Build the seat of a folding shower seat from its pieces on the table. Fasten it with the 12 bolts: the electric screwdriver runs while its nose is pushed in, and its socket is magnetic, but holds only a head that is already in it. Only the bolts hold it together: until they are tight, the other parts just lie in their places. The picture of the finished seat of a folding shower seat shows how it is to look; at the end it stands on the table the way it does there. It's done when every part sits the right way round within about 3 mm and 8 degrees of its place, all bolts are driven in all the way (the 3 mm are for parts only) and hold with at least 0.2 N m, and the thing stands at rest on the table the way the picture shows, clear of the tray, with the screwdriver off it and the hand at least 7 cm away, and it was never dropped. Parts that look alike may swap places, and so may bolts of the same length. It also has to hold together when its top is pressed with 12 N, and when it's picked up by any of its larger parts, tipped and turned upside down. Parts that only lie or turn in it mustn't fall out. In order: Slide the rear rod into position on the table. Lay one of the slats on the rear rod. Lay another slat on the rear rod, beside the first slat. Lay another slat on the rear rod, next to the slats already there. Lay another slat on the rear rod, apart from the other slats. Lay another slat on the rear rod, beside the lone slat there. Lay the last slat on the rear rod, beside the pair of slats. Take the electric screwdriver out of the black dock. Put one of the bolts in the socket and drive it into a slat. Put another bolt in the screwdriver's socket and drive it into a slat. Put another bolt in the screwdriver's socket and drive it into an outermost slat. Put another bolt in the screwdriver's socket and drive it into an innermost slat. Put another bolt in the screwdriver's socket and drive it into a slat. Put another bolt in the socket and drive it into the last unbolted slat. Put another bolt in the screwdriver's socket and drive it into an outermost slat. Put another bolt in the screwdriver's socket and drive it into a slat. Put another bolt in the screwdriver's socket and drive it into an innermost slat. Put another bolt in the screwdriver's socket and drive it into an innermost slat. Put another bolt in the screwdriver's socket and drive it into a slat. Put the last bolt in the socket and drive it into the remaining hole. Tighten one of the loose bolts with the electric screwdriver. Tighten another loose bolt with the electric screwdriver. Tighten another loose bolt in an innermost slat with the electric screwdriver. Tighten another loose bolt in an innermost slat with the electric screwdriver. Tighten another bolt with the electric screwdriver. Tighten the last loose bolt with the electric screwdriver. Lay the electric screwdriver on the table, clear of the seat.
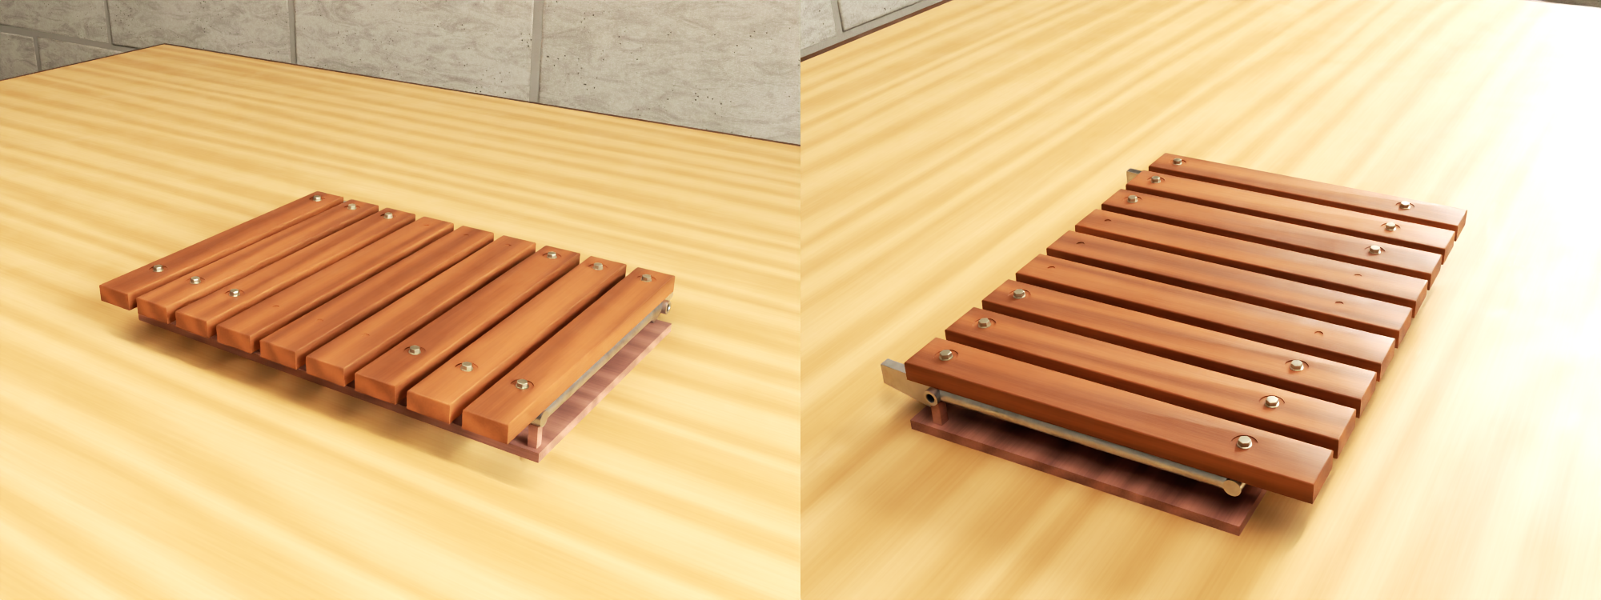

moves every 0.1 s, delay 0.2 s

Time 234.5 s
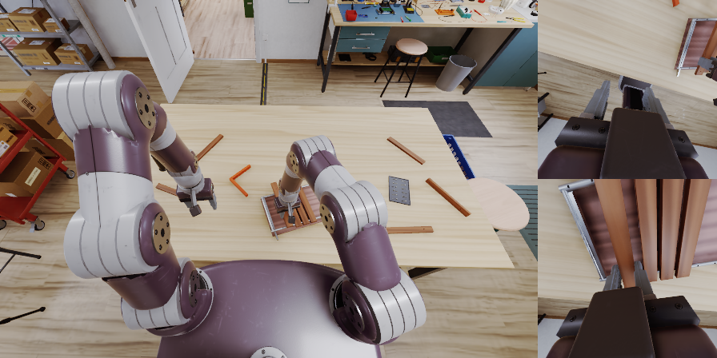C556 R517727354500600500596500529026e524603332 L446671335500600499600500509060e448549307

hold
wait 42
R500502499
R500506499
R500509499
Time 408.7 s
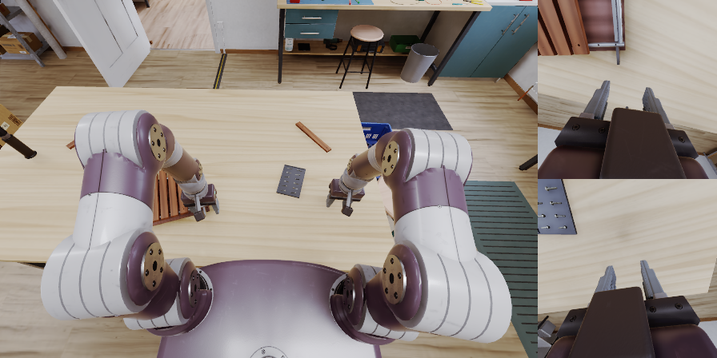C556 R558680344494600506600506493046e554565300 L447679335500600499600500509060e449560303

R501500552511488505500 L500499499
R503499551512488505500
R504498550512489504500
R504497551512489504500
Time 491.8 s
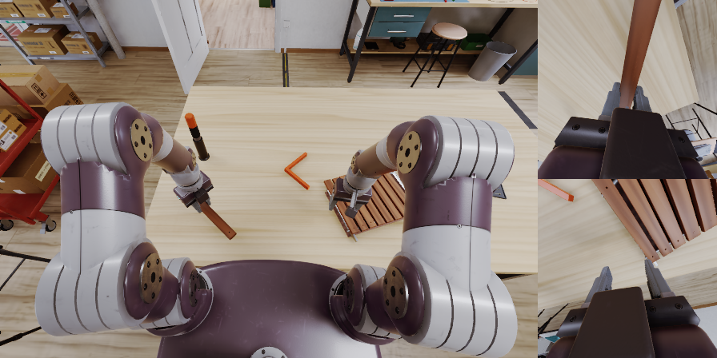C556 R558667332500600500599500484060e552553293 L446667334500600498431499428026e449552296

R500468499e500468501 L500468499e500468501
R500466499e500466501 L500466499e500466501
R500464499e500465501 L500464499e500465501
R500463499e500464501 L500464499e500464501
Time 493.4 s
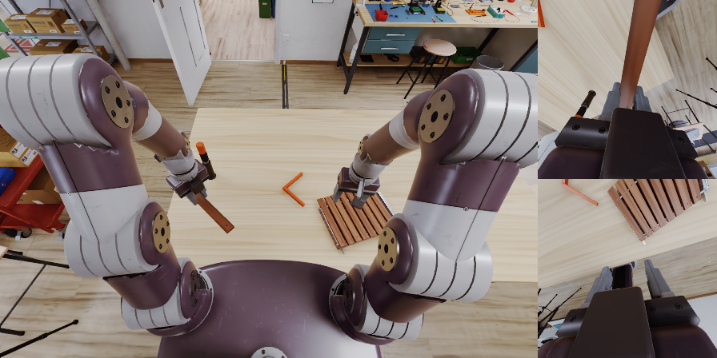C556 R558654332500600500599500484060e552539293 L446654334500600498431499428026e449538296

hold
hold
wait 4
B500497500
B500491500
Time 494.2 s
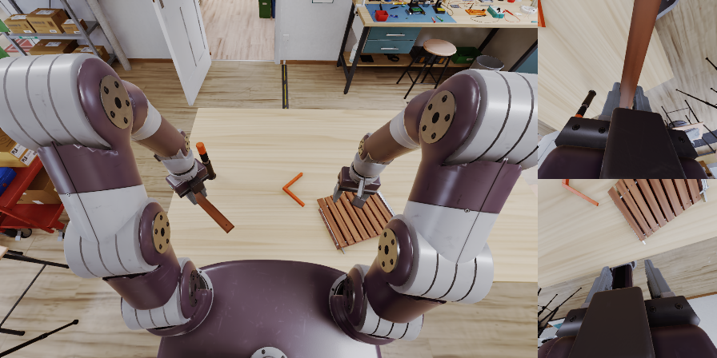C556 R558654332500600500599500484060e552539293 L446653334500600498431499428026e449538296

B500483500
R503500498 B500475500
B500467500
B500459499
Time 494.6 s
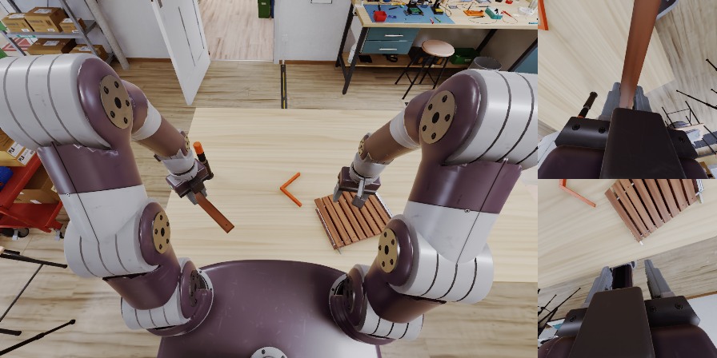C556 R559653332500600500599500484060e553539293 L447654334501600498431499428026e450538296

B500453499
B500448500
B500443500
B500438499
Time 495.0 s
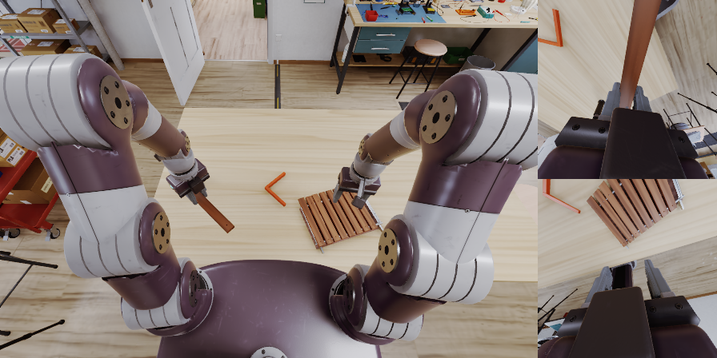C556 R558654332500600500599500484060e553539293 L446653334500600498431499428026e450538296

B500435499
B500433500
B500431500
B500431499
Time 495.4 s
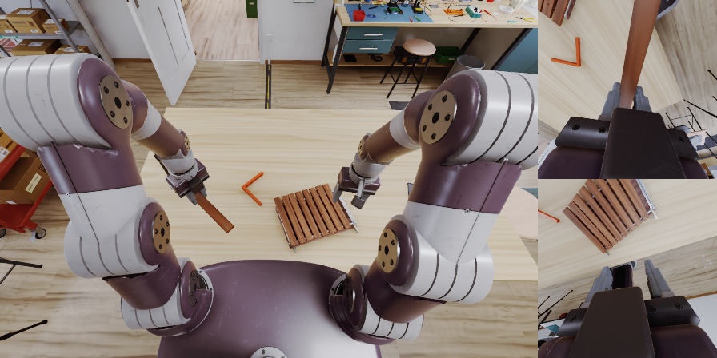C556 R558654332500600500599500484060e552539293 L446653334500600498431499428026e449538296

B500432499
B501433499
B501436500
B500440500
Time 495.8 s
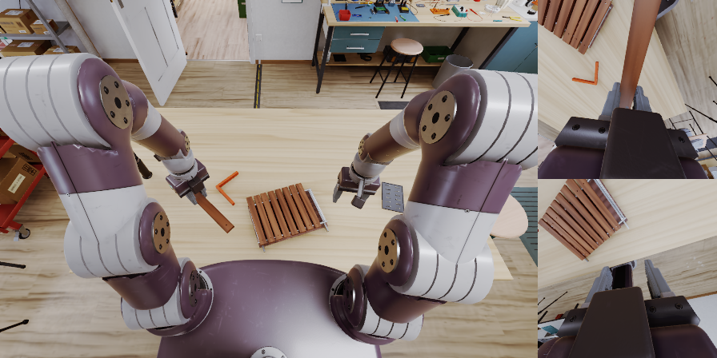C556 R558654332499600500599501484060e552539293 L446653334500600498431499428026e449538296

B500444499
B500449499
B500456500
B500463500
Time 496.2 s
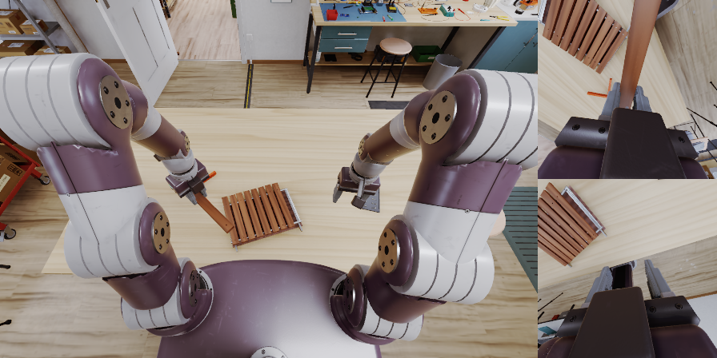C556 R558654332499600500599501484060e551539293 L445653334500600498431499428026e448538296

B500469500
B500477500
B500485500
hold
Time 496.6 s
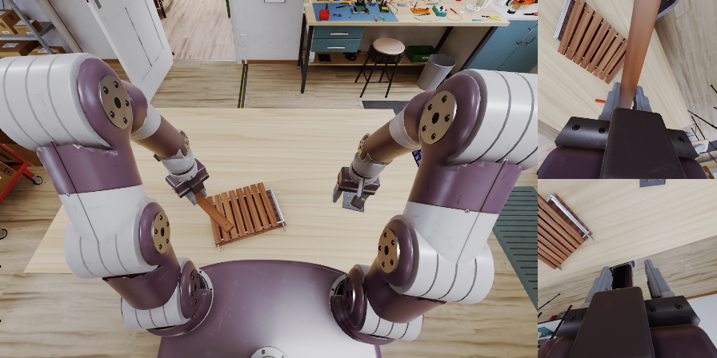C556 R558654332499600500599501484060e550539293 L445653334500600498431499428026e447538296

hold
hold
hold
hold
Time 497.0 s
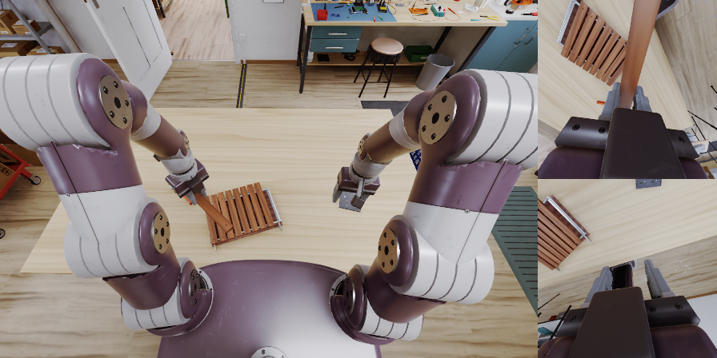C556 R558654332500600500599500484060e552539293 L446653334500600498431499428026e449538296

hold
hold
hold
hold
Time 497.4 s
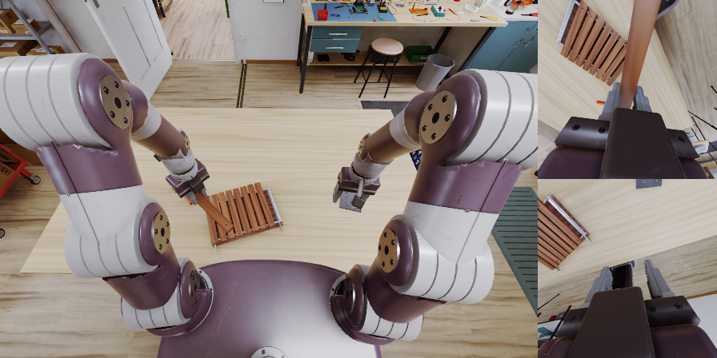C556 R558654332499600500599501484060e552539293 L446653334500600498431499428026e449538296

hold
hold
hold
hold
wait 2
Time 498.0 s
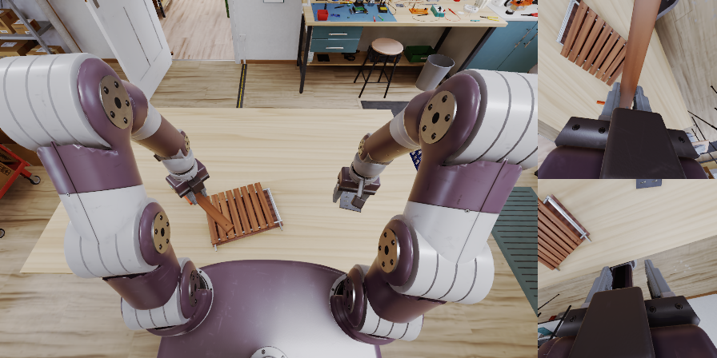C556 R558654332500600500599500484060e552539293 L446653334500600498431499428026e449538296

L501500500
L505503502500502500500
L510507506500504500500
L516514512500506500500
L522520516500508500500
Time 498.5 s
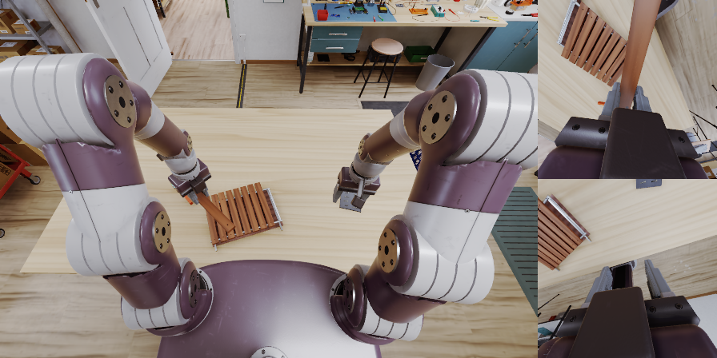C556 R558654332500600500599500484060e552539293 L448655336500600498428498430026e450540299

L527524520501509499500
L530527522501510499500
L530528522501510499500
L529528522501509499500
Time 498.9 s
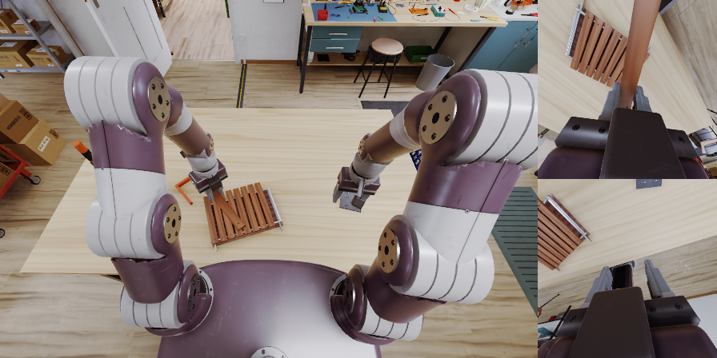C556 R558654332500600500599500484060e552539293 L457664344499600498421498439026e454545308

L529529523501509499500
L530531523501508499500
L531531523501507499500
L531530522502507499500
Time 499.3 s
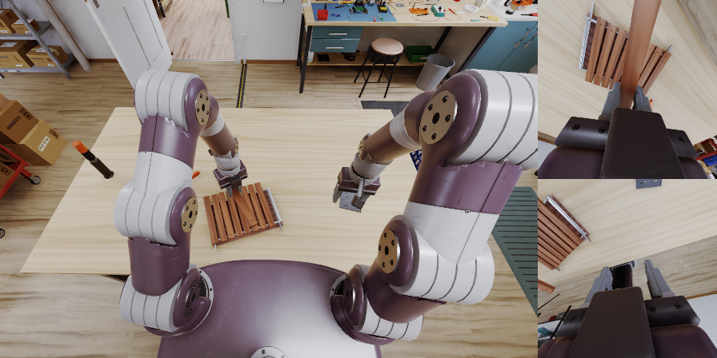C556 R558654332500600500599500484060e552539293 L471678354499600497413498451026e463557321

L531528522502506499500
L531527524501506500500
L530529525501506500500
L530530524501505499500
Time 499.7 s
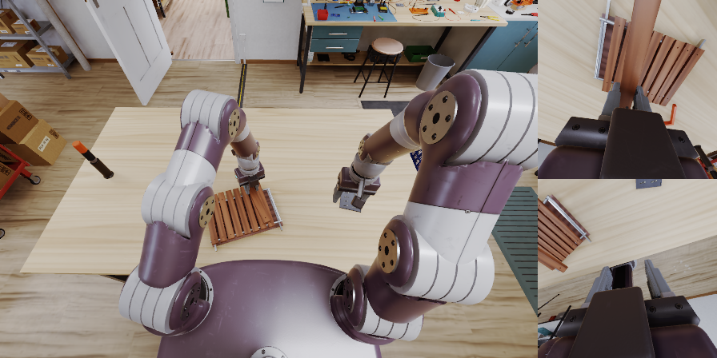C556 R558654332500600500599500484060e552539292 L486693366499600498408498461026e475576331

L529530522501504499500
L525530520501504499500
L518530515501503499500
L512529509502502499500
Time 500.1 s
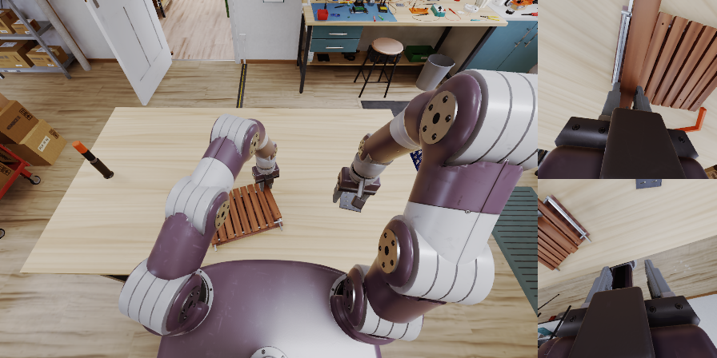C556 R558654332500600500599500484060e552539292 L498707376498600498405498468026e482596335

L506526504
L502522501
L500516500
L499510499
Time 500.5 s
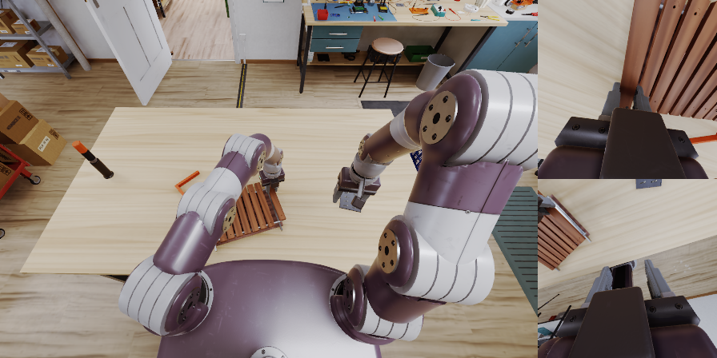C556 R558654332499600500599500484060e552539292 L502719379499600499405499469026e484609336

L499504499
hold
hold
hold
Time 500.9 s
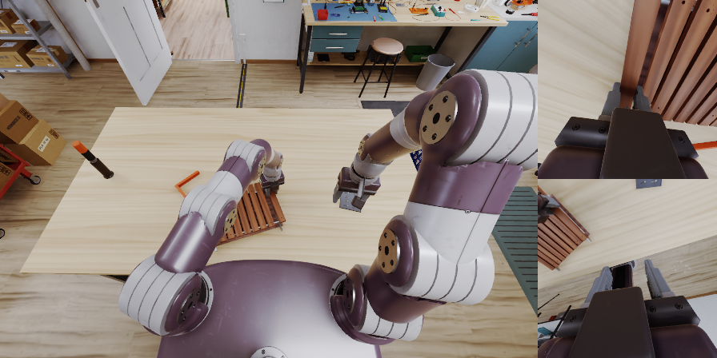C556 R558654332499600500599500484060e552539292 L502722379499600499405499469026e484612336

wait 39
L499500499
L499503500
L499507501499500500500
L498510501
L498510501
L499508500
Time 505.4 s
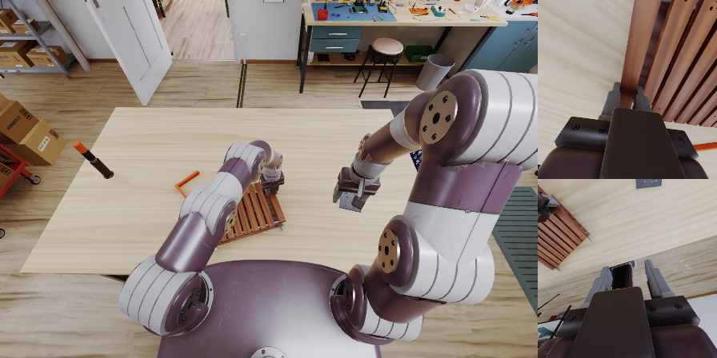C556 R558654332499600500599500484060e552539292 L502724379499600498405498469026e484616337

L499505499
L499502499
L499502498
hold
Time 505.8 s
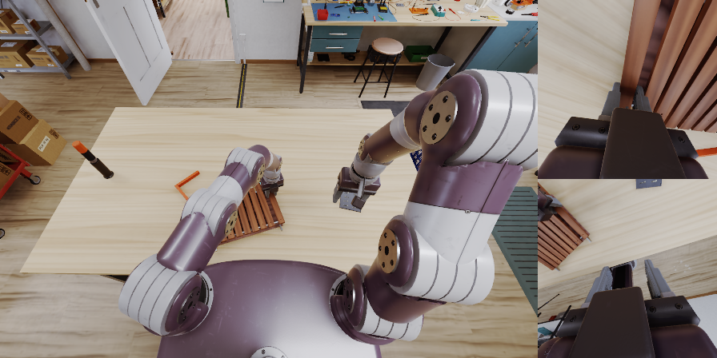C556 R558654332499600500599500484060e552539292 L502728380499600499405499469026e483619336

L499502498500500500515
L499502498500500500505
L500500499500500500495
L500498499500500500497
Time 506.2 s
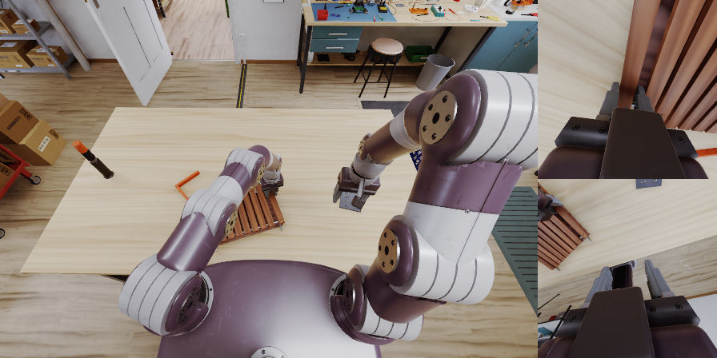C556 R558654332499600500599500484060e552539292 L501728379499600499405499469041e483620336

L499496499
L499493499
L500490499500498500500
L501487498500494500500
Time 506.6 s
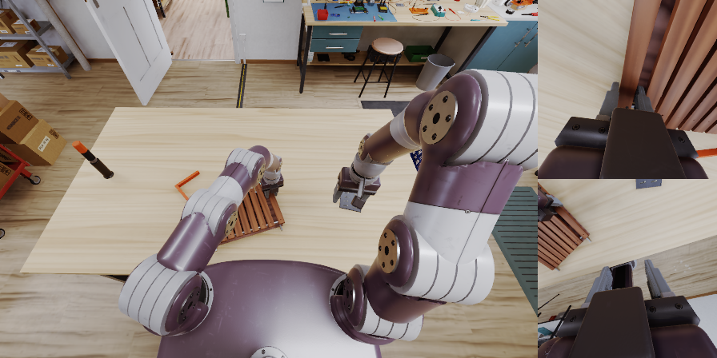C556 R558654332499600500599500484060e552539292 L501728379499600499405499469031e483618336

L503488496500485500500
L506492494500472500500
L508496492500462500500
L509498491500458500500
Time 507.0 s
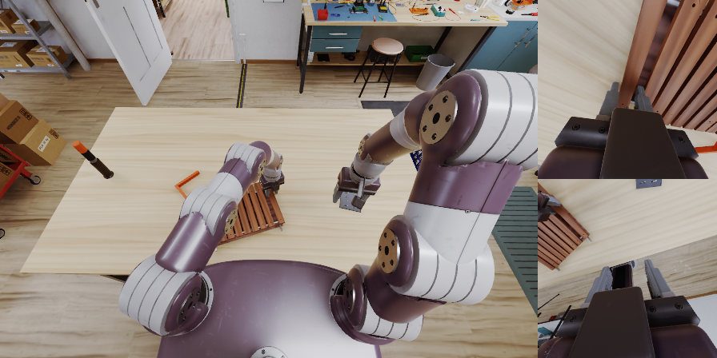C556 R558654332499600500599500484060e552539292 L503723378499600499412499453031e485613336

L510500491500457500540
L510501491500456499540
L510502491500456499540
L510502491499456500528
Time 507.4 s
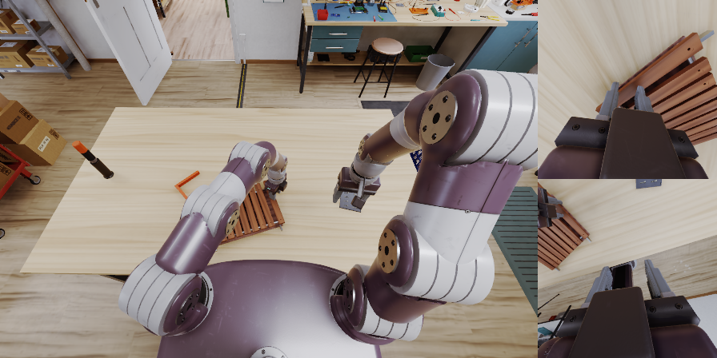C556 R558654332499600500599500484060e552539292 L507723375499600499451499413035e487612335

L509503491499461500500
L506506494500470500500
L503508496500481500500
L499507497
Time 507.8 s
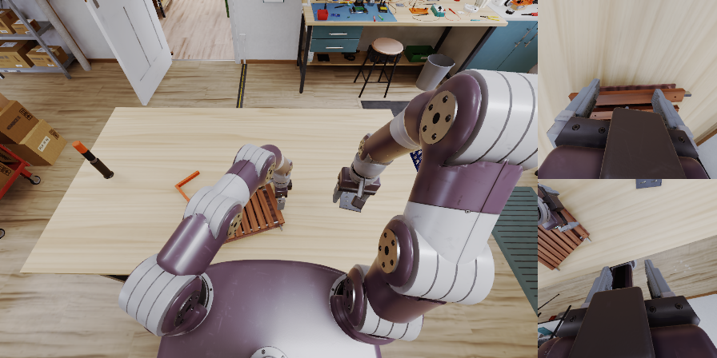C556 R558654332499600500599500484060e552539292 L511724372499600499514499401094e490613333

L495505498
L493502498
L494500497
L495499497
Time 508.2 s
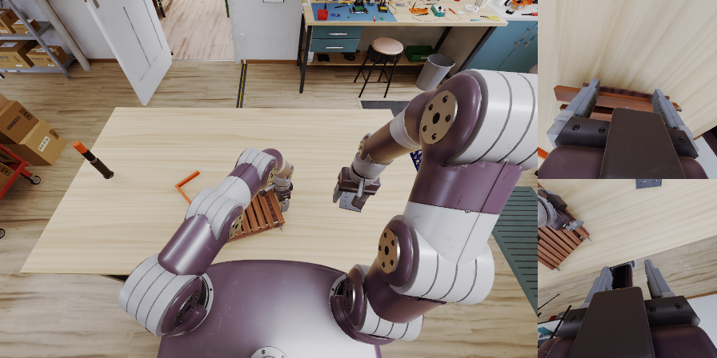C556 R558654332499600500599501484060e552539292 L511728371499600498531499405094e490616333

L496499498
hold
L498499499
hold
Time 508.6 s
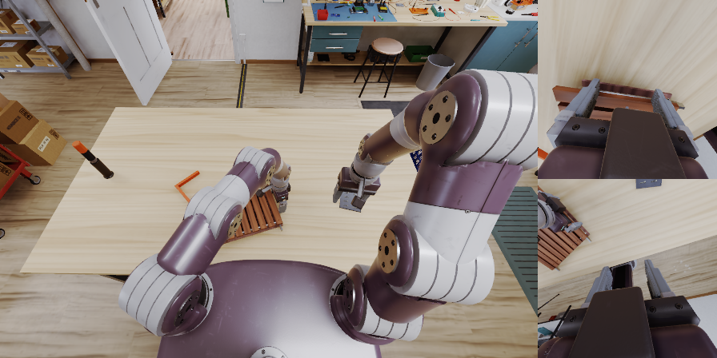C556 R558654332499600500599501484060e552539292 L509728370499600498531499405094e490615333

hold
hold
hold
hold
L500499499
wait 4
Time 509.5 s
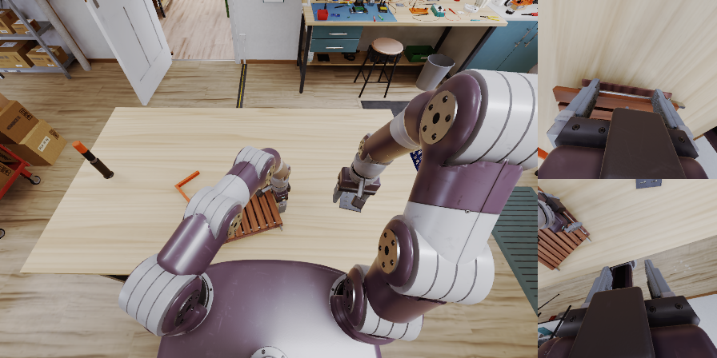C556 R558654332499600500599501484060e552539292 L509728370499600498530499405094e490615333

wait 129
L500498499
L501497500501499500500
L501492500
L502486500
L500480499500499500500
L496475496500497500495
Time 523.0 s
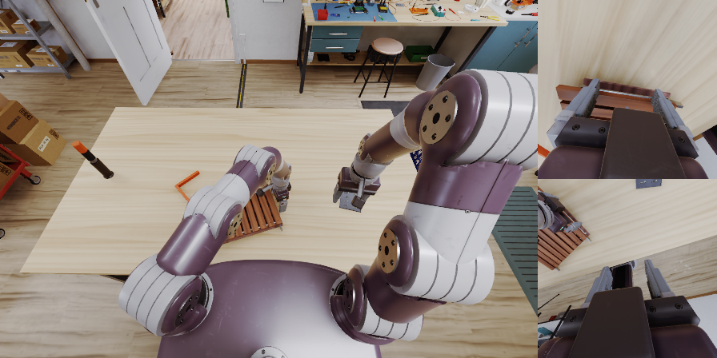C556 R558654332499600500599500484060e552539292 L510724370499600499531500405094e490611333

L489472493500494500500
L481471490499491500495
L473472485499487500500
L467473482499484500495
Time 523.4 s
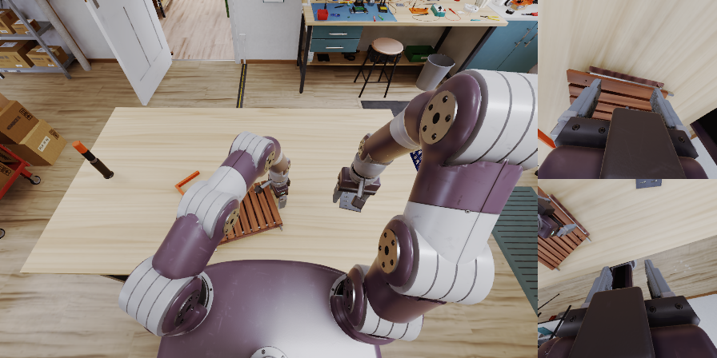C556 R558654332499600500599501484060e552539292 L506713368500600500539500408084e488598333

L465473480499483500500
L464472479499483500495
L463473480499482501500
L463474480499481501495e478468495
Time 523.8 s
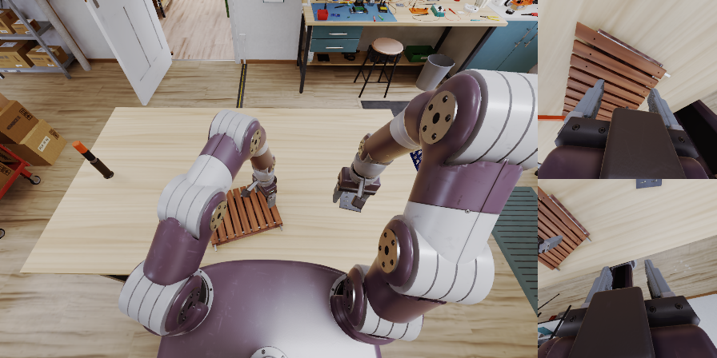C556 R558654332499600500599501484060e552539292 L491701360501600499561499421074e479581330

Re500500501 L464474480499481501500
L465474482500480501495
L464474480499479500500
L464473480499479500496e475472488
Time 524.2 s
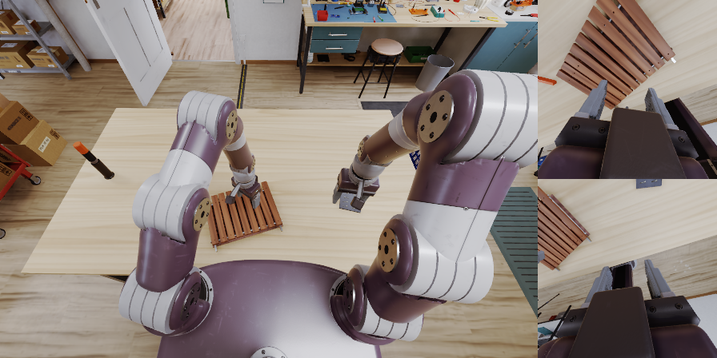C556 R558654332499600500599501484060e552539292 L476689352500600500582500442064e469567326

Re500501501 L464474480499479501500
L465475480499478501500e476475482
Re500502498 L465474479499477501500
L466473480499477501500
